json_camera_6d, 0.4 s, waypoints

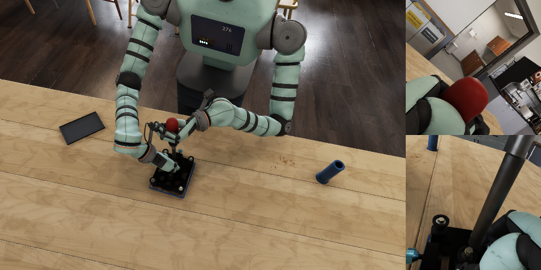R -99 105 819, 22 22 95, 75 59 -31, 3, tips 13 29 104, 13 52 105, 5 38 53. L -128 -23 634, -98 -19 -9, 13 -88 45, 0, tips 12 -48 96, 16 -30 100, 4 -31 98. Base. Camera 1554, 7 -54 -84
{"right": {"position": [-0.099, 0.105, 0.819], "rotation": [0.627, -0.778, 0.028, 0.746, 0.590, -0.310], "gripper": 0.003, "thumb": [0.013, 0.029, 0.104], "index": [0.013, 0.052, 0.105], "middle": [0.005, 0.038, 0.053]}, "left": {"position": [-0.128, -0.023, 0.634], "rotation": [0.163, -0.428, -0.889, 0.134, -0.883, 0.449], "gripper": 0.000, "thumb": [0.012, -0.048, 0.096], "index": [0.016, -0.030, 0.100], "middle": [0.004, -0.031, 0.098]}, "base": [0.000, 0.000, 0.000]}

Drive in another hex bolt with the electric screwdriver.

{"right": {"position": [-0.101, 0.104, 0.820], "rotation": [0.628, -0.778, 0.028, 0.745, 0.590, -0.310], "gripper": 0.000, "thumb": [0.014, 0.037, 0.102], "index": [0.014, 0.044, 0.103], "middle": [0.005, 0.038, 0.053]}, "left": {"position": [-0.129, -0.023, 0.634], "rotation": [0.159, -0.428, -0.890, 0.133, -0.883, 0.449], "gripper": 0.000, "thumb": [0.020, -0.065, 0.085], "index": [0.014, -0.016, 0.089], "middle": [0.004, -0.031, 0.097]}, "base": [0.000, 0.000, 0.000]}
